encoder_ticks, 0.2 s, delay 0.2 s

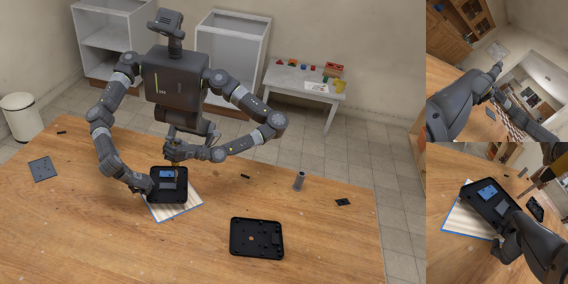R joints 71 4 -67 50 96 -84 -81, 510 42 59, 0 0 -100, -51 86 0, 4, tips 17 33 107, 18 61 108, 7 43 74, -10 40 66, -21 39 60. L joints 60 67 -73 114 27 29 132, 428 111 310, -24 -96 12, -96 22 -19, 0, tips 66 -95 80, 22 -40 76, 5 -38 75, -11 -38 75, -29 -45 74. Torso joints 261. Base. Camera 1317 509 1126, -75 -17 -65, -28 96 7
2859,2095,1290,2622,3137,1088,1124,4,17,33,107,18,61,108,7,43,74,-10,40,66,-21,39,60,2727,2810,1223,3340,2350,2377,3550,0,66,-95,80,22,-40,76,5,-38,75,-11,-38,75,-29,-45,74,261,0,0,2048

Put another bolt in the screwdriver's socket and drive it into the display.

2886,2127,1293,2687,3131,1062,1264,4,17,33,107,18,60,107,7,43,75,-10,40,66,-21,39,60,2776,2826,1225,3366,2345,2347,3599,0,65,-96,80,22,-41,72,5,-39,69,-11,-39,70,-29,-45,72,261,0,0,2048
